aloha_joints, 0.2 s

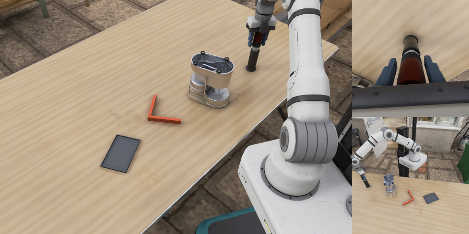R joints 108 52 70 0 57 -12, -147 -641 903, -1 -1 -100, -100 10 0, 50. Torso joints 505. Base. Camera 508 372 1679, -19 -65 -74, -96 27 1
[1.880, 0.907, 1.229, 0.004, 1.001, -0.212, 0.46, 0.505, 0.000, 0.000, 0.000]

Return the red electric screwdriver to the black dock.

[1.881, 0.907, 1.228, 0.006, 1.004, -0.214, 0.51, 0.505, 0.000, 0.000, 0.000]
